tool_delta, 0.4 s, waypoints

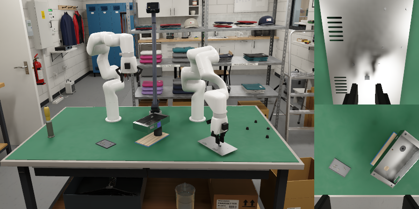R -187 403 1704, 0 100 0, 100 0 -8, 89. L 347 730 1486, 5 100 3, 86 -6 50, 24. Camera 797, -1 32 95, 100 3 0

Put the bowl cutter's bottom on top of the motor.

L502501521500500500500
